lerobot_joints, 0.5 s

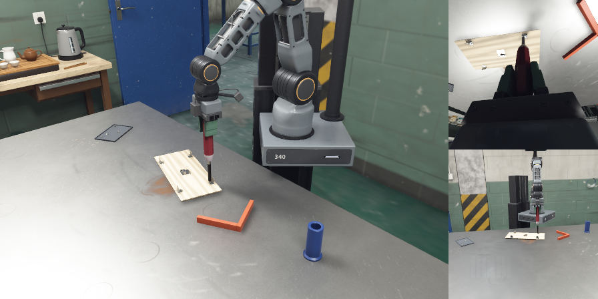R joints 58 4 128 0 47 2, 235 -281 964, 0 1 -100, 86 50 0, 28. Torso joints 480. Base. Camera 1337 -185 1477, -88 -4 -47, -3 100 -2
{"j1.pos": 58.2, "j2.pos": 4.4, "j3.pos": 128.3, "j4.pos": 0.1, "j5.pos": 47.4, "j6.pos": 1.6, "grip.pos": 30, "t1.pos": 480.2, "forward.pos": 0.0, "left.pos": 0.0, "turn_left.pos": 0.0}

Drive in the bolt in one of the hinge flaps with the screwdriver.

{"j1.pos": 58.5, "j2.pos": 4.6, "j3.pos": 128.2, "j4.pos": 0.1, "j5.pos": 47.2, "j6.pos": 1.4, "grip.pos": 0, "t1.pos": 480.2, "forward.pos": 0.1, "left.pos": 0.0, "turn_left.pos": 0.0}
